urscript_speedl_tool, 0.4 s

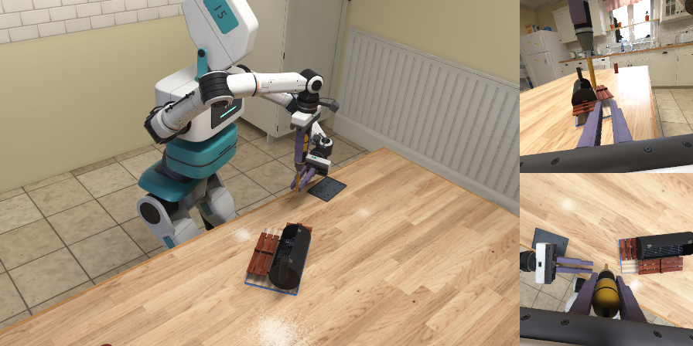R 183 813 1345, 0 100 0, -48 0 -88, 36. L 189 981 1406, -47 15 -87, -88 0 47, 16. Base. Camera 1094, 3 55 83, 100 -6 0

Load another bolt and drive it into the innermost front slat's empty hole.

speedl(in_tool([0.127, 0.145, 0.073, 0.00, 0.00, 0.00]), a=5) # right
rq_move(203) # right
speedl(in_tool([-0.024, -0.005, -0.040, 0.04, -0.69, -0.01]), a=5) # left
rq_move(222) # left
set_base([0.000, 0.000, 0.000])
